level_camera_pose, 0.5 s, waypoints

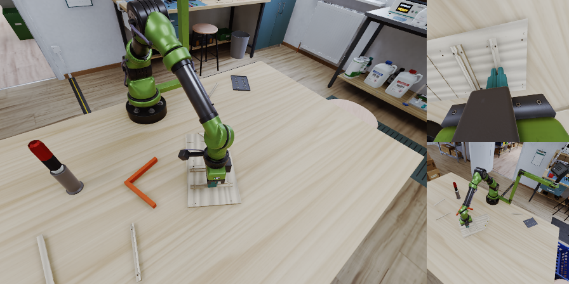R 39 553 320, 0 100 0, 11 0 -99, 3. Camera 584, 6 74 67, 100 -8 0
R510638330500600500511500401003

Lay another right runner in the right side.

R510639330500600500511500401018
